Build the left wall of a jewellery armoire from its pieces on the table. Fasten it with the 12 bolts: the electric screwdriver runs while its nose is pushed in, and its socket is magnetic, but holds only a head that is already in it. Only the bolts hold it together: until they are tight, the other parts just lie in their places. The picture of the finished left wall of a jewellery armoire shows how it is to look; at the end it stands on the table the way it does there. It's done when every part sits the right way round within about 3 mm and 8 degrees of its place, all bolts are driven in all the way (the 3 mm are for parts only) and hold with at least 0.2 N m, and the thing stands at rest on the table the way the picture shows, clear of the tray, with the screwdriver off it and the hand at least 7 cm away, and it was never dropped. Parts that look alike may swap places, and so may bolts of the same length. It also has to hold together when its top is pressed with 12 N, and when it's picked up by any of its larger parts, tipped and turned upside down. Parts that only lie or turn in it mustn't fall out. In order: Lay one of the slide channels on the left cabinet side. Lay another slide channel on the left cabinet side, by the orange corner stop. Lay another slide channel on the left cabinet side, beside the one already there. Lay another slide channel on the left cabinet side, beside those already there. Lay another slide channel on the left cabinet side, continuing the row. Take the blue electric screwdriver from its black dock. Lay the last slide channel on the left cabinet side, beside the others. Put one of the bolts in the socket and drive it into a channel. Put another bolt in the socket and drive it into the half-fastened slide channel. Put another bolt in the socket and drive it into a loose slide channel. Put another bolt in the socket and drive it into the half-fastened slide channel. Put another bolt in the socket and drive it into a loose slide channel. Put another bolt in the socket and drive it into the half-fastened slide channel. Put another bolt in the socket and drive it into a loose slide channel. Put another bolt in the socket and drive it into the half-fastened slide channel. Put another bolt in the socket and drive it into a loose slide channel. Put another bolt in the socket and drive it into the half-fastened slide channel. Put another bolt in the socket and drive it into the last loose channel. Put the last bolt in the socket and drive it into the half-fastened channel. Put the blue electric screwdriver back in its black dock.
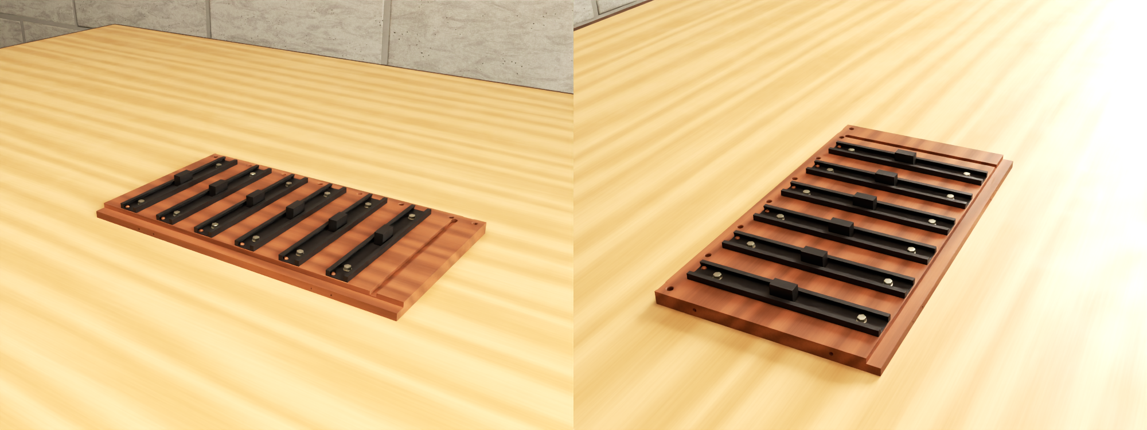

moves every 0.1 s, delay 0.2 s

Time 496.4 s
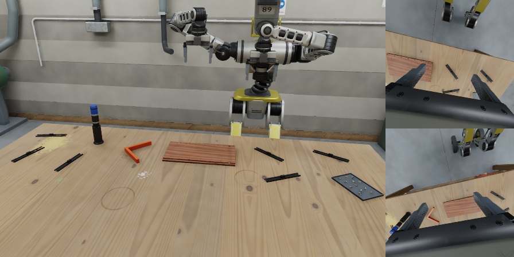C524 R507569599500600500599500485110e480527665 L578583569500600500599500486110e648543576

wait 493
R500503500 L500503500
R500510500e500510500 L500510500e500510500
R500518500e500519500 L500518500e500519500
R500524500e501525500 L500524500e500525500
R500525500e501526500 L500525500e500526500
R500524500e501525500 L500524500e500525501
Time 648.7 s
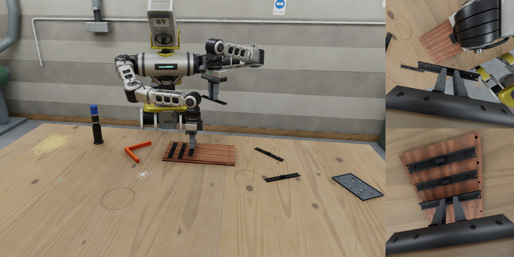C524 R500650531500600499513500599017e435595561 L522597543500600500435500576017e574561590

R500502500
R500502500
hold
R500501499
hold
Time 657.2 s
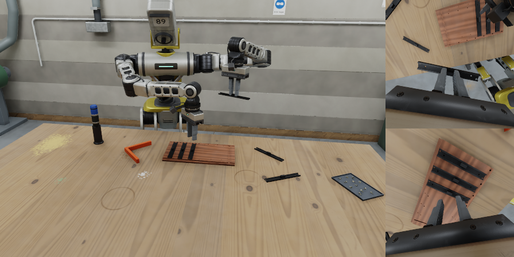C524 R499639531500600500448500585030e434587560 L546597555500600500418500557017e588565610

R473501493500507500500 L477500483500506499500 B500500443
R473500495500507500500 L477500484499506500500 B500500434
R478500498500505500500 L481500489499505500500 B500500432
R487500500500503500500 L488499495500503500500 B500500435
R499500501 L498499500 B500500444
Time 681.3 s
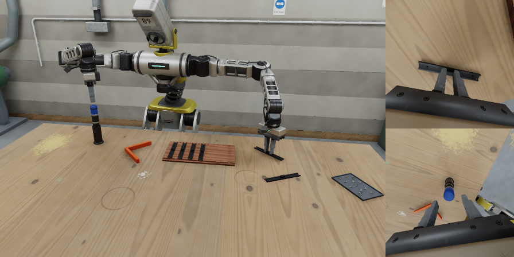C524 R386604558500600500463500593056e342567613 L586655529500600500437500577017e585578598

L475488499500474500500
L467493500500466500500
L462495500500461500500
L460497500501458500500
L460497499500458500500
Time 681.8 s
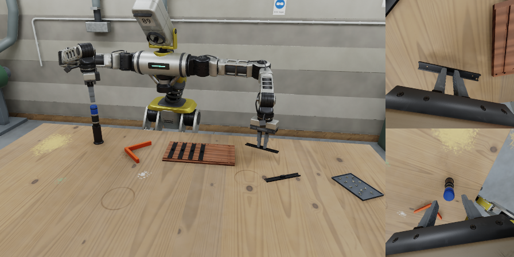C524 R386604558500600500463500593056e342567613 L575648529501600500412501548017e585577598

L460497500500458500500
L460497501500458501500
L460497500500458501500
L461497500500458500500e493500483
L461497500500457500500
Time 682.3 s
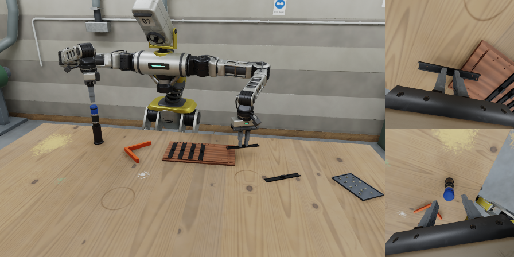C524 R386604558500600500463500593056e342567613 L554646528501600500403501474017e583579593

R500500500 L461497500500458500500
L461498501500459501500e489500479
L462498501500460501500
L468501500500466500500
L476505500501474500500
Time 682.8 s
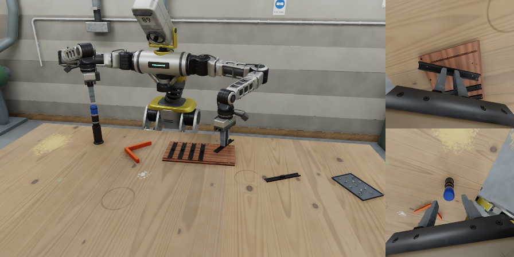C524 R386604558500600500463500593056e342566613 L533645528501600500448500415017e579579583

L486505500500484501500
L494504500500492501500
L498503500
hold
L500500500
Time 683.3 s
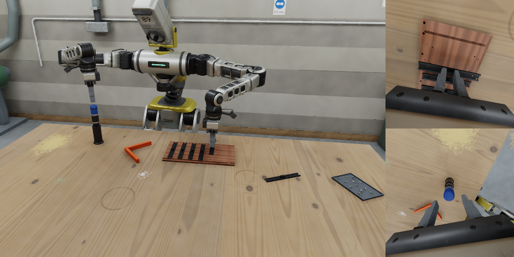C524 R386604558500600500463500593056e342566613 L522646528500600500486500401017e575581577

L500500500500500499500
hold
hold
L500499500
hold
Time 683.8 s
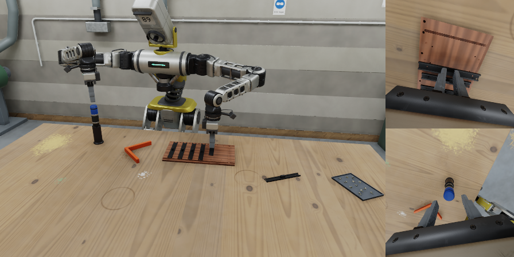C524 R386604558500600500463500593056e342566613 L522647528501600500487501401017e574581576

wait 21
L500502500
L500506501
L500510501
L499512500500500501500
L499510500
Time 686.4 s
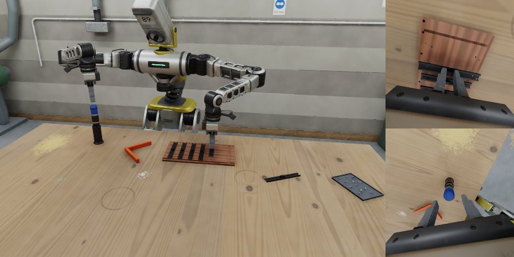C524 R386604558500600500463500593056e342566613 L522648528500600500487500401017e574581576

L500507500
L501504500
L501503500
hold
L500501499
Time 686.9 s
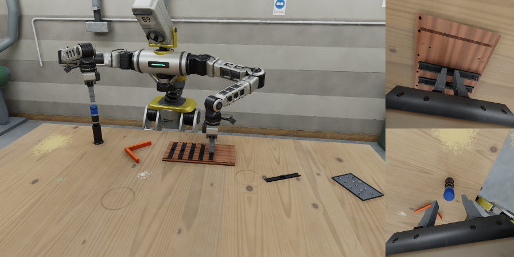C524 R386604558500600500463500593056e342566613 L522653528500600500487500401017e574582576

L500501499
L501501500
L501501501
L500500502
L499500502
L499501500
